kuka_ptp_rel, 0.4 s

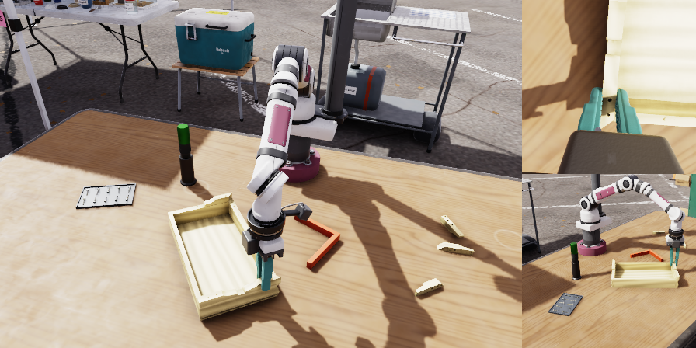R joints -7 58 64 -19 69 39, 521 59 60, 0 0 -100, -78 -63 0, 13. Camera 1044 201 688, -79 -23 -56, -29 96 2

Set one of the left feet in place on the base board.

PTP_REL {A1 -0.06, A2 0.03, A3 0.11, A4 -0.06, A5 -0.27, A6 0.24}
GRIP(24.1)
